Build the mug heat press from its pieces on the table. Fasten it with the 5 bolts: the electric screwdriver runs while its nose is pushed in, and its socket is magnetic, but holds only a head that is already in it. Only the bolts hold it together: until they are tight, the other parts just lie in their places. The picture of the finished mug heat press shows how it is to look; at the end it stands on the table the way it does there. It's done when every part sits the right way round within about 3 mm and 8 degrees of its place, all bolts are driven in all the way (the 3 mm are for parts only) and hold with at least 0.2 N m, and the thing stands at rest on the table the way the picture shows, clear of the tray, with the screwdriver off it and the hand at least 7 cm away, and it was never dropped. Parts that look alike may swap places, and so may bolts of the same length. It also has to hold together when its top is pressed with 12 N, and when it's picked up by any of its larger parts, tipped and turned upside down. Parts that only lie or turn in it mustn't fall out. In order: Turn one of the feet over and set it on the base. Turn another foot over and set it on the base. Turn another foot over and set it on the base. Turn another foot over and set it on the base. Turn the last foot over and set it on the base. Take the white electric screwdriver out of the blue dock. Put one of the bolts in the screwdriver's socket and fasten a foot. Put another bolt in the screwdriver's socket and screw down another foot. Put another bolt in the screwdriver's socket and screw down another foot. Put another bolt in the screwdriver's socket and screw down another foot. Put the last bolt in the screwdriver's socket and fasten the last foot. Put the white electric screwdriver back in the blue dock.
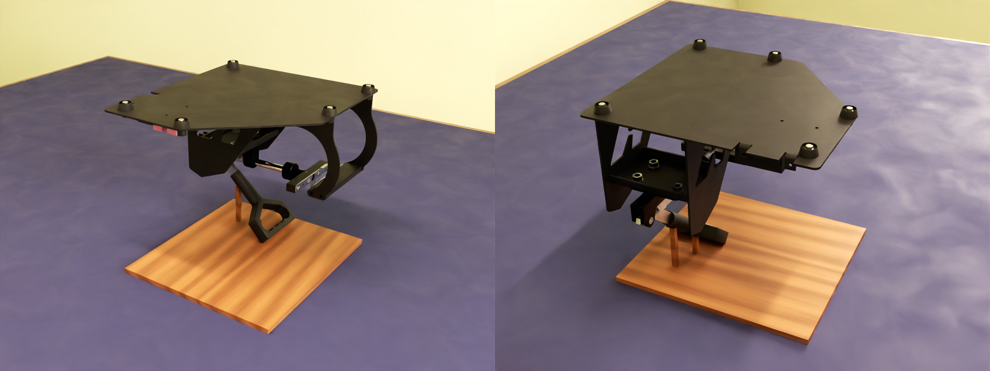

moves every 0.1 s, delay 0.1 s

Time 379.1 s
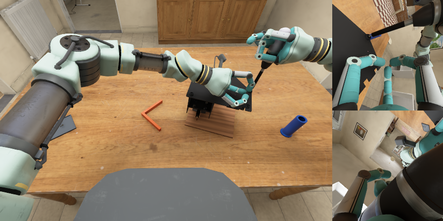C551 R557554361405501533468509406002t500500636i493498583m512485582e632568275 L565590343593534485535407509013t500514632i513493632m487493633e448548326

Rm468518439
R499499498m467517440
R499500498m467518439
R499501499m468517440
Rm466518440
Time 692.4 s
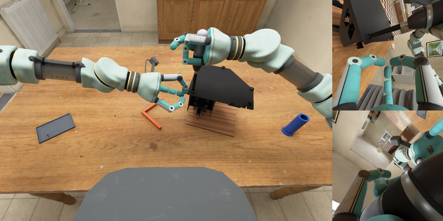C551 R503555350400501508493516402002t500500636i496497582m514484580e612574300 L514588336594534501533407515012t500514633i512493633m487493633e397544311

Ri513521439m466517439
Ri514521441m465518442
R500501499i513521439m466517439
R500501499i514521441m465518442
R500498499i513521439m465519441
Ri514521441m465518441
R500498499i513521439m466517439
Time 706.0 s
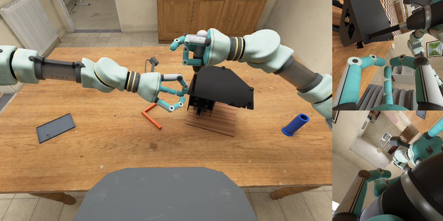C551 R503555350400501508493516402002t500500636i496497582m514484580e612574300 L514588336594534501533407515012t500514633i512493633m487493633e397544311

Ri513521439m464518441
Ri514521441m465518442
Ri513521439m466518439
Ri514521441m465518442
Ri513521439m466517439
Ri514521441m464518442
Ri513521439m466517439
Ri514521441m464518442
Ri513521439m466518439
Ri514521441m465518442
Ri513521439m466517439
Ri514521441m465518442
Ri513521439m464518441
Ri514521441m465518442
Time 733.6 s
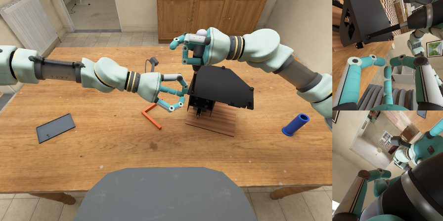C551 R503555350400501508493516402002t500500636i496497582m514484579e612574300 L514588336594534501533407515012t500514633i512493633m487493633e397544311

R500500498i513521439m466518439
Ri514521441m463518442
R500500498i513521439m466518439
R500500498i514521441m465518442
Ri513521440m465519442
R500501499i514521441m465518442
R500498499i513521440m466518439
Ri514521441m463518441
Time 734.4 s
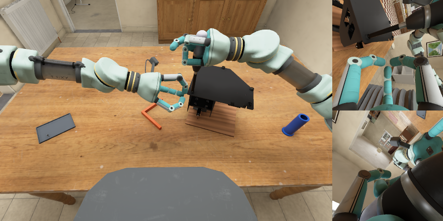C551 R503555350400501508493517402002t500500636i496497582m514484579e612575300 L514588336594534501533407515012t500514633i512493633m487493633e397544311

Ri513521440m466518439
Ri514521441m465518442
Ri513521440m465519441
Ri514521441m465518442
Ri513521440m464518441
Ri514521441m465518442
Ri513521440m466518439
Ri514521441m463518442
Ri513521440m466518439
Ri514521441m465518442
Ri513521440m465519442
Ri514521441m465518442
Ri513521440m466518439
Ri514521441m463518441
Ri513521440m466518439
Ri514521441m465518442
Ri513521440m465519441
Ri514521441m465518442
Ri513521440m464518441
Ri514521441m465518442
Ri513521440m466518439
Ri514521441m463518442
Ri513521440m466518439
Ri514521441m465518442
Ri513521440m465519442
Ri514521441m465518442
Ri513521440m466518439
R499499499i514521441m463518441
R499501499i513521440m466518439
R498502499i514521441m465518442
R497503499i513521440m465519441
R497504499i514521441m465518442
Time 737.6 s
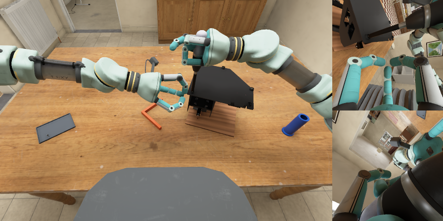C551 R503555350400501508493516402002t500500636i496497582m514484579e612575300 L514588336594534501533407515012t500514633i512493633m487493633e397544311

R497505499i513521440m464518441
R498505498i514521441m465518442
R498505498i513521440m466518439
Ri514521441m464518442
R499504499i513521440m466518439
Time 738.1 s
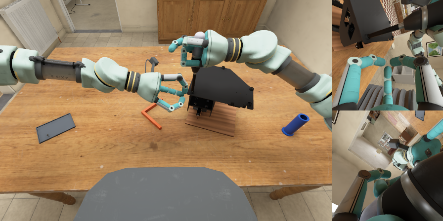C551 R502557350400503508493517402002t500500636i496497582m514484579e611574301 L514588337594534501533407515012t500514633i512493633m487493633e397544311

Ri514521441m465518442
R500504499i513521440m465519442
Ri514521441m465518442
R500504499i513521440m466518439
Ri514521441m463518441
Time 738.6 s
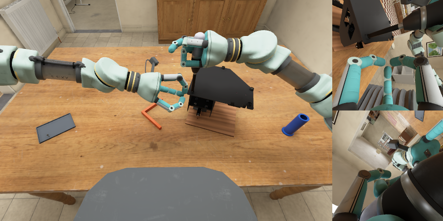C551 R502557350400503508493517402002t500500636i496497582m514484579e611574301 L514588337594534501533407515012t500514633i512493633m487493633e397544311

R499504499i513521440m466518439
Ri514521441m465518442
R499505499i513521440m465519441
Ri514521441m465518442
R500504498i513521440m464518441
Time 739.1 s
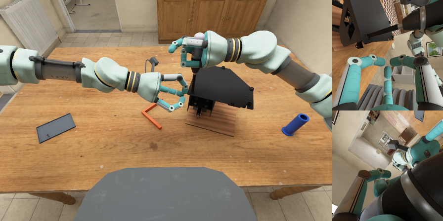C551 R502557350400503508493517402002t500500636i496497582m514484579e611574301 L514588337594534501533407515012t500514633i512493633m487493633e397544312

R500504499i514521441m465518442
Ri513521440m466518439
Ri514521441m464518442
R499504499i513521440m466518439
Ri514521441m465518442
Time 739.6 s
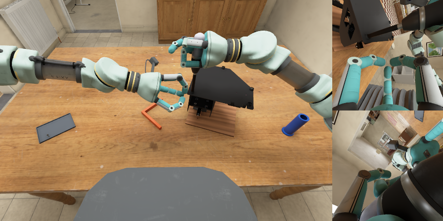C551 R502557350400503508493517402002t500500636i496497582m514484579e611574301 L514588337594534501533407515012t500514633i512493633m487493633e397544312

Ri513521440m465519442
Ri514521441m465518442
R499504499i513521440m466518439
Ri514521441m463518441
R499505498i513521440m466518439
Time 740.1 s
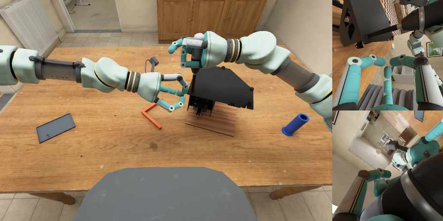C551 R502558350400504508493517402002t500500636i496497582m514484579e611575301 L514588337594534501533407515012t500514633i512493633m487493633e397544312

Ri514521441m465518442
R500505499i513521440m465519441
Ri514521441m465518442
Ri513521440m464518441
R499505499i514521441m465518442
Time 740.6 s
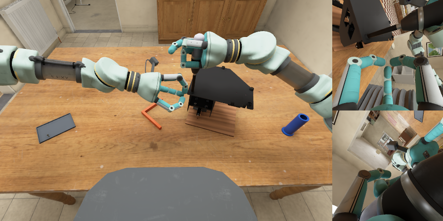C551 R502558350400504508493517402002t500500636i496497582m514484579e611575301 L514588337594534501533407515012t500514633i512493633m487493633e397544312

Ri513521440m466518439
Ri514521441m464518442
Ri513521440m466518439
Ri514521441m465518442
Ri513521440m465519442
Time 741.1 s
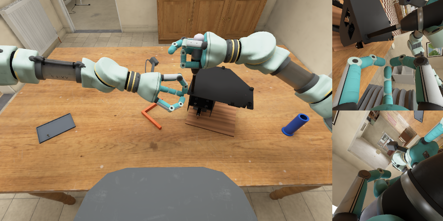C551 R502558350400504508493517402002t500500636i496497582m514484580e611575301 L514588337594534501533407515012t500514633i512493633m487493633e397544312

Ri514521441m465518442
Ri513521439m466518439
R500504499i514521441m463518441
Ri513521439m466518439
Ri514521441m465518442
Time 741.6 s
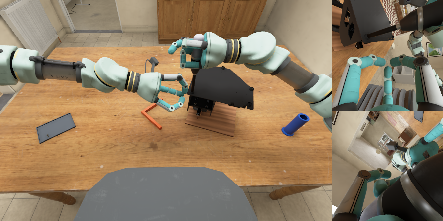C551 R502558350400504508493517402002t500500636i496497582m514484579e611575301 L514588337594534501533407515012t500514633i512493633m487493633e397544312

Ri513521439m465519441
Ri514521441m465518442
Ri513521439m464518441
Ri514521441m465518442
Ri513521439m466518439
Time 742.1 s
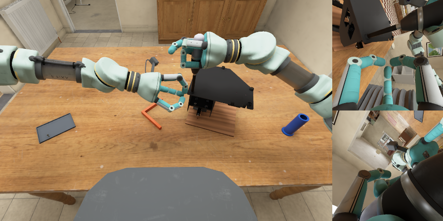C551 R502558350400504508493517402002t500500636i496497582m514484580e611575301 L514588337594534501533407515012t500514633i512493633m487493633e397544312

Ri514521441m464518442
Ri513521439m466518439
Ri514521441m465518442
Ri513521439m465519442
Ri514521441m465518442
